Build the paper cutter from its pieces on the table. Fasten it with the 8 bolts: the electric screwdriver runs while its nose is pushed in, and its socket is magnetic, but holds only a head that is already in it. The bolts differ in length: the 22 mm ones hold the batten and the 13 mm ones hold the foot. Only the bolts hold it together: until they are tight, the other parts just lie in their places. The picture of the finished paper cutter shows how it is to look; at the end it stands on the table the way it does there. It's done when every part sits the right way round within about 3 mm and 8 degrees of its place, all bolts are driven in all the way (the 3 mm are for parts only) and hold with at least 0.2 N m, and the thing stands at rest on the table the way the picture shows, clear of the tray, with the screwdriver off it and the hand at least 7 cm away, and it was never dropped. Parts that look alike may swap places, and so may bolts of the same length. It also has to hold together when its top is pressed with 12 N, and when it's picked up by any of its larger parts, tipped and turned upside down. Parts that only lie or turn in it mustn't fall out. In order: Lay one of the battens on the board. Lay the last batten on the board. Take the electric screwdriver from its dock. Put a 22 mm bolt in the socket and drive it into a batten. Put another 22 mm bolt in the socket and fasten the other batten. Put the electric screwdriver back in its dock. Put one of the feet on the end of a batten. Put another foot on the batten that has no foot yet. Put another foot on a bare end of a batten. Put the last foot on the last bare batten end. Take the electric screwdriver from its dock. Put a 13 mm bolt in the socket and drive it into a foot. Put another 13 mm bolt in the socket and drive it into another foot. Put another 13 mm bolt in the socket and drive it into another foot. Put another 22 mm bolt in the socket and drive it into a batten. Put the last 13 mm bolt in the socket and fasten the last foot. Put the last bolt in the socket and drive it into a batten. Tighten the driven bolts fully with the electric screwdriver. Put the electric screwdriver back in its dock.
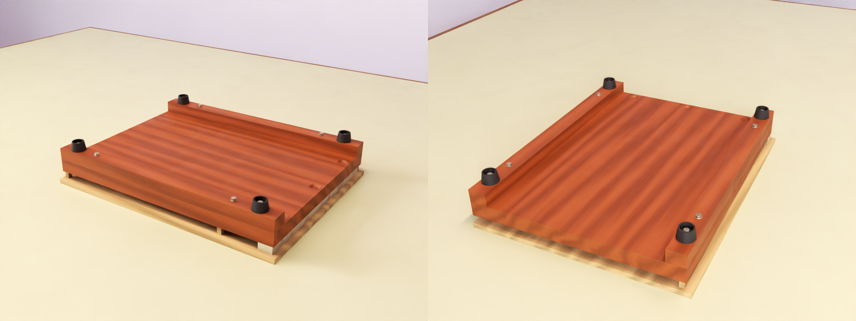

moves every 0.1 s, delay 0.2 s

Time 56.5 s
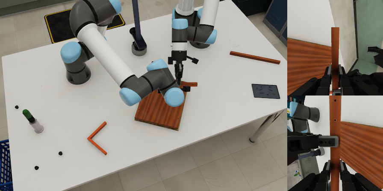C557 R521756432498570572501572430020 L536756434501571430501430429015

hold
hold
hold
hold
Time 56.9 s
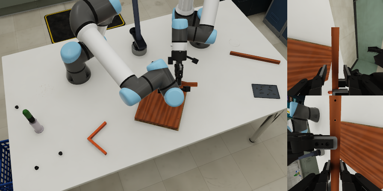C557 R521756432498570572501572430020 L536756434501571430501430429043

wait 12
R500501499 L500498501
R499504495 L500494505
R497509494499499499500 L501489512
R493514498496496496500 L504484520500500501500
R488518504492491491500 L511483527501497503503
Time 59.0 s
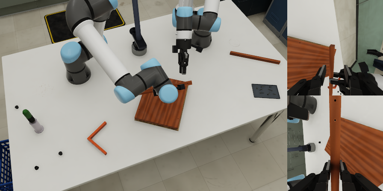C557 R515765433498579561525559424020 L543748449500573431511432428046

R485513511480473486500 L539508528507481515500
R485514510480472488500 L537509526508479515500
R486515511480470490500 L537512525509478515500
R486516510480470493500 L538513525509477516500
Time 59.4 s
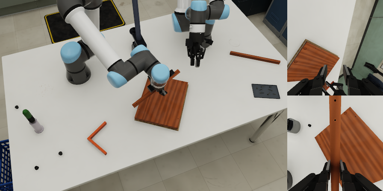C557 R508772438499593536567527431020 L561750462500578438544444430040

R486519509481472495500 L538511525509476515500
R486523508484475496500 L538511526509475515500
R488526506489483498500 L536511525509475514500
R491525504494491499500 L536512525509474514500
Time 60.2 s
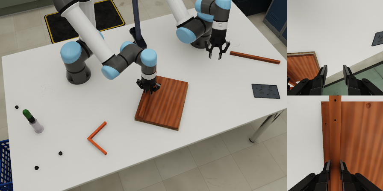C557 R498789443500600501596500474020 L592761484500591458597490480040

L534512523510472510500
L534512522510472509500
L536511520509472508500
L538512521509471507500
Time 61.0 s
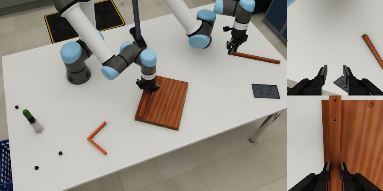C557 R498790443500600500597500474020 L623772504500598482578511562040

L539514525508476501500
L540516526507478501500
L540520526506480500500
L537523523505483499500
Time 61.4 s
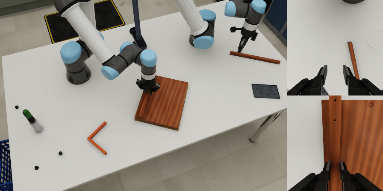C557 R498790443500600500597500474020 L640778516499600493548507587040

L530525517504489498500
L522525511503494498500
L512519505
L504512502
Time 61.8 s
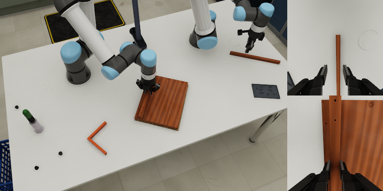C557 R498790443500600500597500474020 L654788525499600499528501596040

L501505500
hold
hold
L500500500500500500500
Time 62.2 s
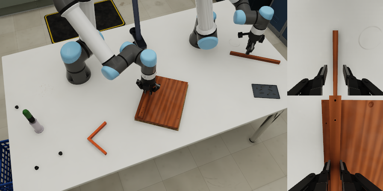C557 R498790443500600500597500474020 L656793526500600500527500596040

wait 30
R498501501
R489506504499500501500
R484510506
R488510505
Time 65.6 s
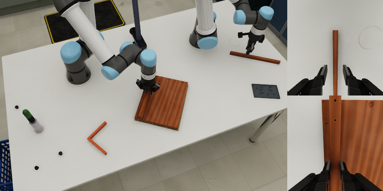C557 R498790444500600500597500474020 L656793526500600500527500596040

R494507503
R498504501
hold
R500501500
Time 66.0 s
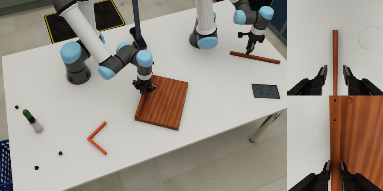C557 R493794445500600499597500474020 L656793526500600500527500596040

hold
hold
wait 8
R500502500
R500504500
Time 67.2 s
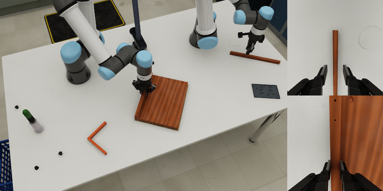C557 R493795446499600500597500474020 L656793526500600500527500596040

R500505500
R500505500
R500506500
hold
R500505500
hold
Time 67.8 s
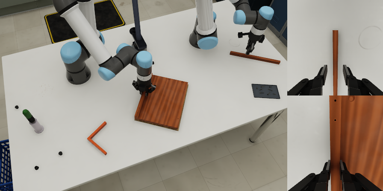C557 R493796446499600499597500474020 L656793526500600500527500596040

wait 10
R500504500
R500502500
R500500500500500500516
hold
hold
hold
hold
hold
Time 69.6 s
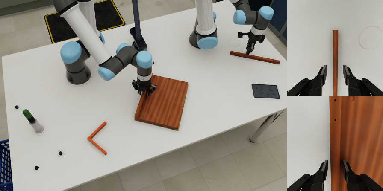C557 R493796446499600499597500474036 L656793526500600500527500596040

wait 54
L500508500
L499519500
L498523501
L499518501
L500512500
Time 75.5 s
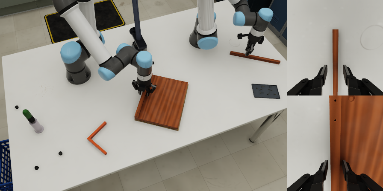C557 R493796446499600499597500474036 L656797526500600500527500596040

L500508500500500500460
L500504500
hold
hold
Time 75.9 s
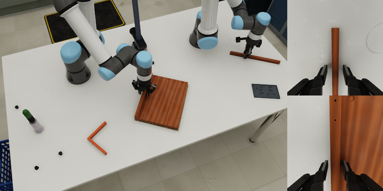C557 R493796446499600499597500474036 L656803526500600500527500596032

hold
hold
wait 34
L500499500
L500494500
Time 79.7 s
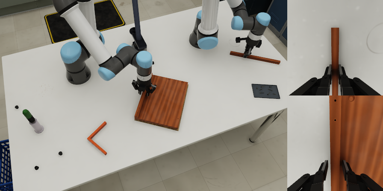C557 R493796446499600499597500474036 L656803526500600500527500596015

L499486500
L499474499
L497463497500499500500
L491457493502495504500
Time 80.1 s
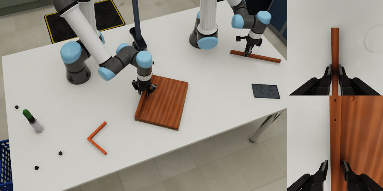C557 R493796446499600499597500474036 L656799526500600500527500596015

R500498500 L485454487504491508500
R500494500 L479457481505488511500
R501488500 L474464477506486512500
R504479501 L469472473508484513500
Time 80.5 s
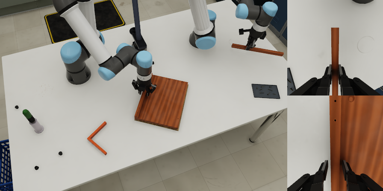C557 R493795446499600499597500474036 L651780521494600503518498598015

R509471503499500499504 L465479469509483515500
R519465505499501498500 L464487467510482515500
R529461506500501497500 L463491466512482515500
R536463506499502497500 L463494466514482515500
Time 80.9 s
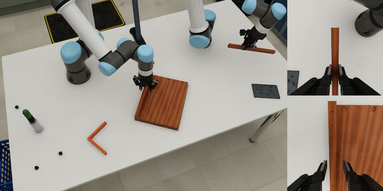C557 R496785447501600498597499474040 L637768509473596511495487599015

R540467506499502496500 L463496467515481515500
R542472506499502495500 L462498468516481514500
R542475506499502495500 L463499469517483514500
R543476508499502494500 L464499468518483514500
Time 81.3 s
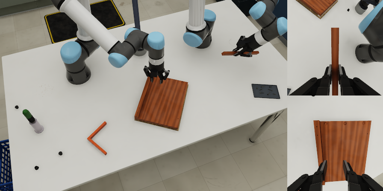C557 R512769449506600496596493471040 L621766494450584521473462589015

R544475509499502494500 L464499466520484513500
R543474508499502494500 L464498467521486512500
R543474507499502494500 L463497467521486512500
R543476506499502494500 L463497465520487511500
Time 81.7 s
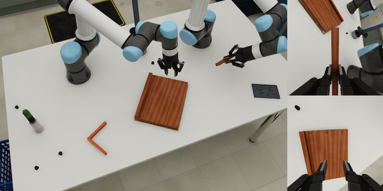C557 R531758453513599494594485468040 L605765480431566529464434566015

R546479506499502494500 L463498463521489511500
R547484505499502495500 L462498463520491510500
R546489504499501496500 L461497464519492509500
R539499504 L461497463517493508500
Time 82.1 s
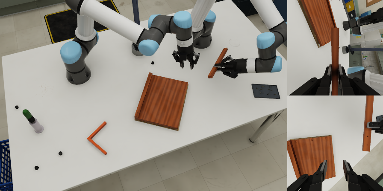C557 R550748456521598492591478466040 L589764465417545534467413536015

R528509503500500498500 L463498463514495507500
R517512502 L467499466510496505500
R507509500 L473500473506497503500
R502505499 L481500483
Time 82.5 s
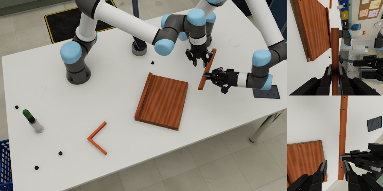C557 R565748458523597491590475465040 L573762449411529536474404513015

L488500491
L495500496
hold
hold
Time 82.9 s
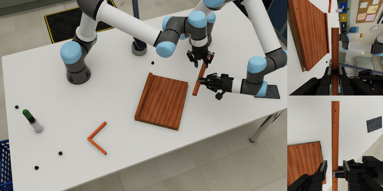C557 R567750458524597491590475465040 L566762442410526535476403509015

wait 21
R501506500
R504517499499501500500
R505524498
R505520498
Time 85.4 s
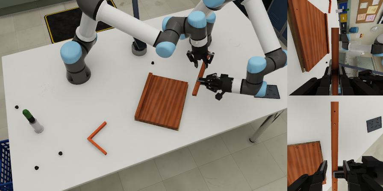C557 R567751458524597491590475465040 L566762442410526535476403509015

R504512499500500499500
R502509500
R501506500500500500460
hold
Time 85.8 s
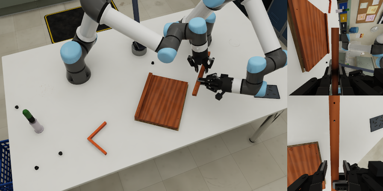C557 R569759457524597490590474465040 L566762442410526535476403509015

R500500500
hold
hold
hold
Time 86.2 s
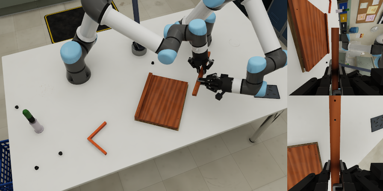C557 R569761457524597490590474465020 L566762442410526535476403509015

hold
hold
hold
hold
L500500500500500500528
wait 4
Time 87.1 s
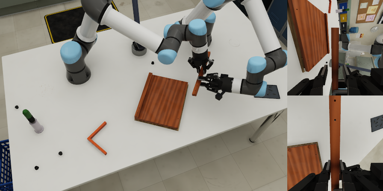C557 R569761457524597490590474465020 L566762442410526535476403509044

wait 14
R496501501 L504499498
R491502502 L510497496
R483506498 L519495493
R476510491501499502500 L528495492500501500467
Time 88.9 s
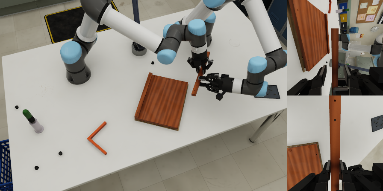C557 R568761458524597490590474465020 L567762442410526535476403509043

R469514481502498505500 L539498493495502498500
R466517473503497508500 L546502497490503495500
R464519469503496510500 L548505501485504492500
R465521468504495512500 L547507504482505489500
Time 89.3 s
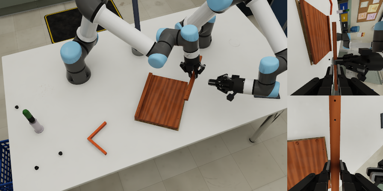C557 R556766452520598492592479466020 L581760439411530535473405515010

R469526470504495511500 L544508505481507488500
R474533472503496510500 L545509505480509486500
R483535480502498506500 L543510506479511485500
R493533488501499503500 L542511508479512485500
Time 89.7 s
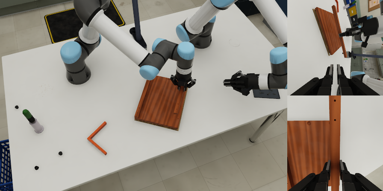C557 R542777438505600499596495472020 L602764441420552531462417542009

R499524494 L542512509480513484500
R501515497 L543512508480514483500
R501505499 L542512508481515482500
L544512508482516481500
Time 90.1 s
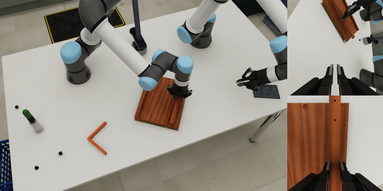C557 R539789433500600501596500474020 L621768444440576523457444571009

L544513508484517481500
R500500500 L543515508486517482500
L544515508487517482500
L544515508489516482500
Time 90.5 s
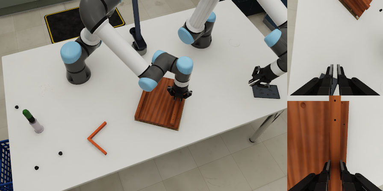C557 R539790433500600501596500474020 L640774448466593513466475591009

L543517508491514483500
L542521508493512486500
L533524507495509490500
L522525505497505493500
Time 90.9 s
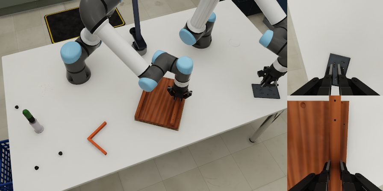C557 R539790433500600501596500474020 L659781452491600503484495599009

L512520502
L505515501500501498500
L501507500
hold
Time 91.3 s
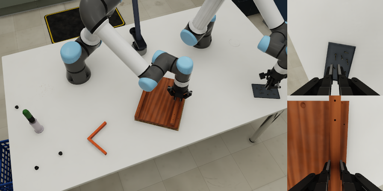C557 R539790433500600501596500474020 L668791454499600501490499600009

hold
hold
hold
hold
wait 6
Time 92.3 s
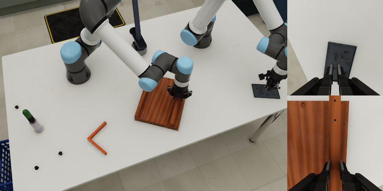C557 R539790433500600501596500474020 L668792454500600501491499600009

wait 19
R501500499
R509504497500500501500
R516509494499500501500
R514509495
R508506498 L500501500
R503504500
